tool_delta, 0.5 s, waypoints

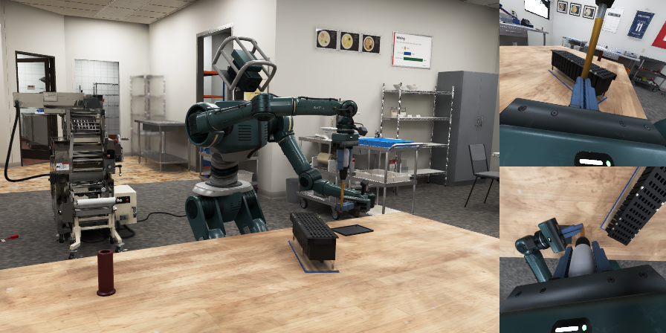R 350 220 1623, -1 100 0, -71 -1 -71, 35. L 355 378 1629, -65 -2 -76, -76 0 65, 1. Base. Camera 502, 0 14 99, 100 -2 0

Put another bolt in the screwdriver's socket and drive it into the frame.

R499500498500500500465 L500500500500501499507
